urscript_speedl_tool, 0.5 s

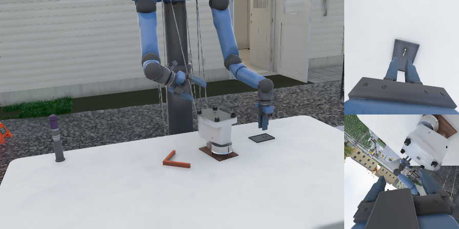R 87 388 1522, 83 50 25, -56 69 46, 94. L 438 656 1737, -3 100 6, 42 7 -91, 23. Base. Camera 1480, -2 31 95, 100 6 0

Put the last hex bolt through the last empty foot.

speedl(in_tool([0.000, 0.000, 0.000, 0.00, 0.00, 0.00]), a=5) # right
rq_move(0) # right
speedl(in_tool([0.014, 0.005, 0.010, -0.10, 0.02, 0.13]), a=5) # left
rq_move(194) # left
set_base([0.000, 0.000, 0.000])
